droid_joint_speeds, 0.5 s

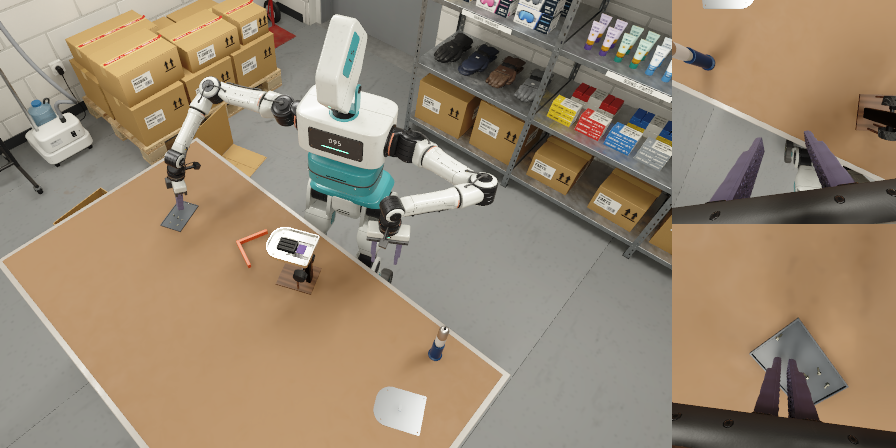R joints 68 94 -99 89 -95 52 41, 336 -627 30, 12 -11 -99, 67 74 0, 10. L joints 110 64 -100 116 -79 94 -114, 399 287 256, 0 0 -100, 25 -97 0, 62. Torso joints 376. Base. Camera 1301 498 1615, -56 -24 -79, -39 92 0

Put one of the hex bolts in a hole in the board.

[0.02, 0.03, 0.04, 0.03, 0.00, 0.05, 0.00, 0.72, 0.00, 0.00, 0.00, 0.00, 0.00, 0.00, 0.00, 0.51, 0.000, 0.000, 0.000, 0.000]
